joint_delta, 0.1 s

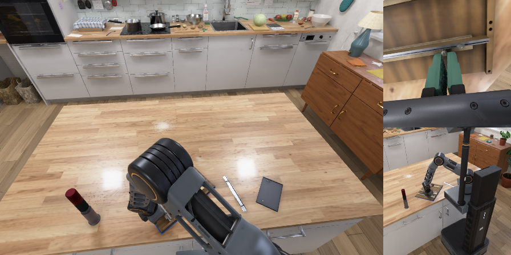R joints -49 53 108 -33 26 133, 359 279 33, 15 -20 -97, -80 -60 0, 6. Torso joints 555. Base. Camera 23 161 829, 73 -5 -68, -7 -100 0

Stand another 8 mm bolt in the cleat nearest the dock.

R498504498500499502494 B500500500
